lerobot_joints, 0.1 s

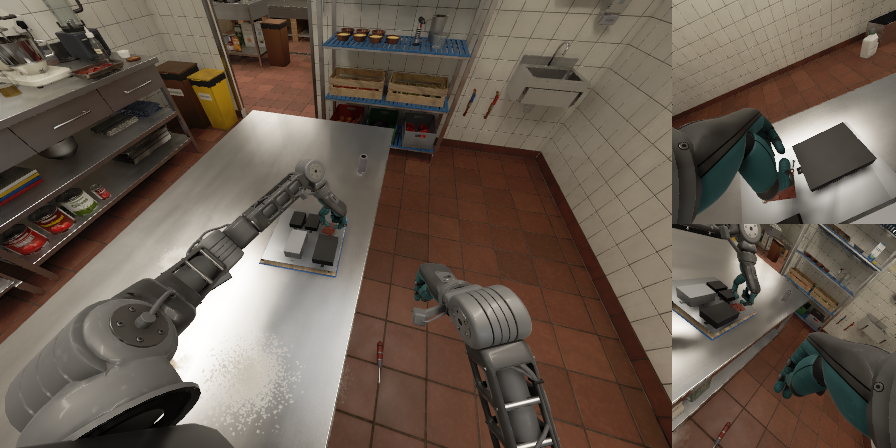R joints 46 9 -50 105 36 -88 18, 487 83 971, -2 1 -100, 70 71 0, 0, tips 14 65 113, 20 39 120, 5 37 118, -10 43 55. L joints 25 44 -4 75 71 -93 -50, 516 448 844, -25 -1 -97, -63 76 15, 2, tips 18 -35 107, 18 -60 108, 6 -43 74, -10 -40 66. Torso joints 329. Base. Head 50 51. Camera 209 58 1487, 40 48 -78, 76 -65 0
{"right_j1.pos": 45.9, "right_j2.pos": 9.0, "right_j3.pos": -49.7, "right_j4.pos": 105.3, "right_j5.pos": 36.3, "right_j6.pos": -88.1, "right_j7.pos": 18.4, "right_grip.pos": 0, "right_thumb_x.pos": 14.3, "right_thumb_y.pos": 64.8, "right_thumb_z.pos": 112.8, "right_index_x.pos": 20.0, "right_index_y.pos": 39.1, "right_index_z.pos": 120.2, "right_middle_x.pos": 5.1, "right_middle_y.pos": 37.4, "right_middle_z.pos": 118.1, "right_ring_x.pos": -10.4, "right_ring_y.pos": 43.1, "right_ring_z.pos": 55.4, "left_j1.pos": 24.7, "left_j2.pos": 43.7, "left_j3.pos": -3.7, "left_j4.pos": 74.9, "left_j5.pos": 70.9, "left_j6.pos": -93.3, "left_j7.pos": -49.8, "left_grip.pos": 2, "left_thumb_x.pos": 17.7, "left_thumb_y.pos": -34.9, "left_thumb_z.pos": 106.6, "left_index_x.pos": 18.3, "left_index_y.pos": -59.8, "left_index_z.pos": 108.3, "left_middle_x.pos": 5.8, "left_middle_y.pos": -43.2, "left_middle_z.pos": 74.0, "left_ring_x.pos": -9.8, "left_ring_y.pos": -40.0, "left_ring_z.pos": 66.2, "t1.pos": 328.6, "forward.pos": 0.0, "left.pos": 0.0, "turn_left.pos": 0.0, "pan.pos": 49.8, "tilt.pos": 51.4}

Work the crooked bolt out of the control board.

{"right_j1.pos": 46.0, "right_j2.pos": 9.0, "right_j3.pos": -49.7, "right_j4.pos": 105.2, "right_j5.pos": 36.3, "right_j6.pos": -88.1, "right_j7.pos": 18.4, "right_grip.pos": 0, "right_thumb_x.pos": 17.3, "right_thumb_y.pos": 64.9, "right_thumb_z.pos": 112.9, "right_index_x.pos": 19.4, "right_index_y.pos": 36.3, "right_index_z.pos": 119.0, "right_middle_x.pos": 5.1, "right_middle_y.pos": 37.6, "right_middle_z.pos": 118.3, "right_ring_x.pos": -10.6, "right_ring_y.pos": 42.2, "right_ring_z.pos": 55.8, "left_j1.pos": 25.7, "left_j2.pos": 43.0, "left_j3.pos": -4.5, "left_j4.pos": 72.9, "left_j5.pos": 70.7, "left_j6.pos": -93.0, "left_j7.pos": -51.1, "left_grip.pos": 2, "left_thumb_x.pos": 17.7, "left_thumb_y.pos": -35.0, "left_thumb_z.pos": 106.6, "left_index_x.pos": 18.1, "left_index_y.pos": -59.9, "left_index_z.pos": 108.2, "left_middle_x.pos": 6.2, "left_middle_y.pos": -43.0, "left_middle_z.pos": 73.8, "left_ring_x.pos": -9.8, "left_ring_y.pos": -39.9, "left_ring_z.pos": 66.0, "t1.pos": 328.5, "forward.pos": 0.1, "left.pos": 0.0, "turn_left.pos": 0.0, "pan.pos": 49.7, "tilt.pos": 51.4}
